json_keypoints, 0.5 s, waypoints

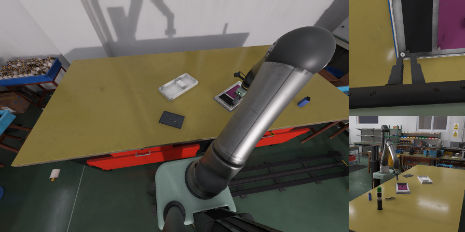R 427 -328 76, 5 5 -100, 47 -88 -3, 13. Base. Camera 2 139 643, 55 -9 -83, -16 -99 0
{"arm": {"points": [421.5, -334.8, 196.0, 419.3, -313.7, 76.7, 434.8, -342.8, 75.8]}, "base": [0.0, 0.0, 0.000]}

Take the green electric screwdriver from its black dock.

{"arm": {"points": [421.6, -334.7, 246.2, 419.4, -313.8, 126.9, 434.9, -342.9, 126.1]}, "base": [0.0, -0.2, 0.000]}
